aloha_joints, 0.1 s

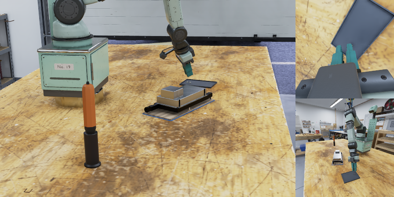R joints -15 58 21 109 -1 -5 -3, 418 299 55, 18 42 -89, 48 -83 -29, 12. Camera 637 -1728 570, -19 94 -30, 98 19 -2
[-0.264, 1.017, 0.371, 1.899, -0.017, -0.094, -0.047, 0.13]

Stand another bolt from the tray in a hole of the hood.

[-0.180, 1.036, 0.440, 1.943, -0.134, -0.180, -0.134, 0.13]
